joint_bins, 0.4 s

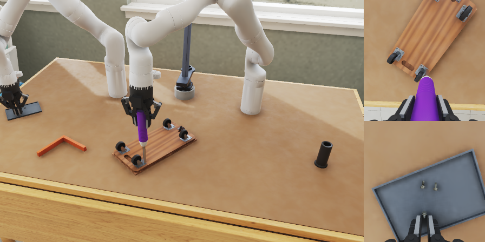R joints -44 43 13 102 -15 37 -94, 348 -696 30, 0 0 -100, -36 93 0, 9. L joints 23 46 -30 61 21 75 131, 544 -32 211, 3 -5 -100, 0 100 -5, 35. Camera 1430 303 868, -80 -18 -57, -22 98 0

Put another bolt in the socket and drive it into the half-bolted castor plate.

128 129 128 129 127 126 129 10 128 128 128 128 128 128 128 80
